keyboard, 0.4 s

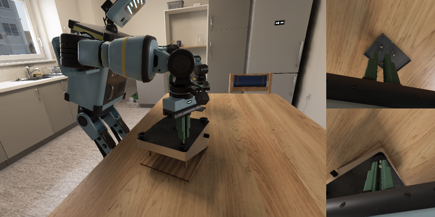R 46 243 438, 0 100 0, -77 0 -64, 6. L 239 347 1087, 0 100 0, -100 0 7, 12. Base. Camera 419, -2 34 94, 100 7 0

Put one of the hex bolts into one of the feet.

R> f1 w1 x6
